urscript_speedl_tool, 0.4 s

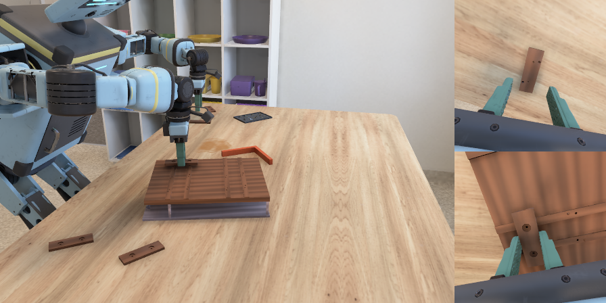R -135 446 1036, 1 100 0, 5 0 -100, 29. L -126 454 1626, -1 100 1, -6 0 -100, 54. Base. Camera 1286, 0 38 93, 100 1 0

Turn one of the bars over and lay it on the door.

speedl(in_tool([0.002, -0.001, 0.025, 0.00, 0.00, 0.00]), a=5) # right
rq_move(210) # right
speedl(in_tool([0.000, 0.000, 0.000, 0.00, 0.00, 0.00]), a=5) # left
rq_move(129) # left
set_base([0.000, 0.000, 0.000])
